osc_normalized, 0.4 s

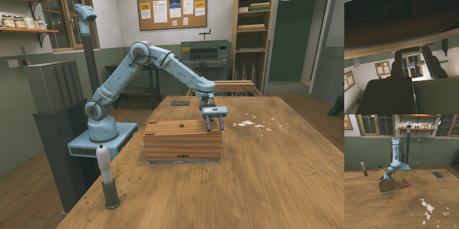R 661 -188 152, 14 -77 -62, 98 18 0, 40. Base. Camera 664 -904 479, -20 91 -35, 98 19 -5

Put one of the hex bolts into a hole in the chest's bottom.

[-0.019, 0.002, 0.018, 0.000, 0.000, 0.000, -0.12, 0.000, 0.000, 0.000]
